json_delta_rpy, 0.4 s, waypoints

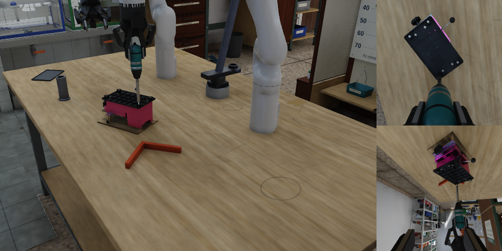R 433 -192 312, 22 84 -50, -97 26 0, 62. L 426 114 282, 1 -1 -100, -98 20 -1, 36. Camera 906 1118 586, -50 -74 -46, -83 56 0

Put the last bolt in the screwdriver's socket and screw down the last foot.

{"right": {"position": {"x": -0.1, "y": 0.1, "z": -0.2}}, "left": {"position": {"x": 0.2, "y": -0.1, "z": -2.2}, "grip": 0.31}}
